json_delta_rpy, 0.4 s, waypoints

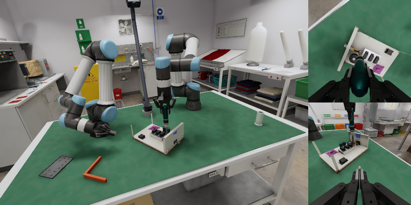R 379 -314 881, 32 87 -37, 94 -34 0, 2. L 441 8 987, 0 0 -100, -54 -84 0, 30. Camera 1167 -251 1360, -89 24 -38, 29 95 -8

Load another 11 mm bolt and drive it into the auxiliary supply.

{"right": {"position": {"x": 0.9, "y": 0.7, "z": -0.7}, "rotation": {"roll": -0.4, "pitch": 0.5, "yaw": -0.3}, "grip": 0.00}, "left": {"position": {"x": 0.0, "y": 0.0, "z": -3.5}, "rotation": {"roll": -0.2, "pitch": -0.3, "yaw": -0.9}, "grip": 0.23}}
